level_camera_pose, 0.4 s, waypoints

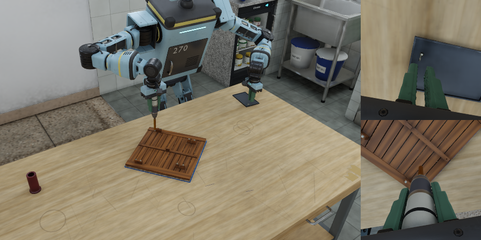R -101 928 1432, 1 100 0, -82 1 -57, 31. L 448 1105 1824, 0 100 0, -45 0 90, 12. Base. Camera 1143, 1 57 82, 100 -3 0
R475732608501600500418501443031 L612776706500600500455500590012 B500500500

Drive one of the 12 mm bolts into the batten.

R458738602501600499418500443001 L612778706500600500455500589012
